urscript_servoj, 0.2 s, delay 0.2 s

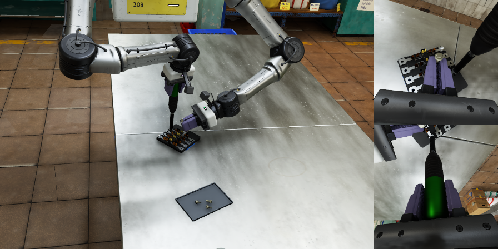R joints 69 9 -96 115 83 -92 86, 282 39 183, -25 -10 -96, 35 -94 0, 31. L joints 24 50 -74 110 -63 16 -85, 334 81 64, 16 -92 -36, -98 -17 0, 4. Torso joints 398. Base. Camera 1420 -206 867, -79 21 -58, 20 98 9
servoj([1.2007, 0.1647, -1.6676, 1.9996, 1.4501, -1.6031, 1.5024]) # right
rq_move(171) # right
servoj([0.4158, 0.8641, -1.2981, 1.9166, -1.0929, 0.2735, -1.4911]) # left
rq_move(245) # left
set_torso([0.398])
set_base([0.000, 0.000, 0.0000])

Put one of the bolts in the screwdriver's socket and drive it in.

servoj([1.1933, 0.1675, -1.6745, 2.0002, 1.4377, -1.5956, 1.5094]) # right
rq_move(255) # right
servoj([0.3776, 0.8323, -1.2714, 1.8841, -1.0831, 0.2853, -1.5345]) # left
rq_move(255) # left
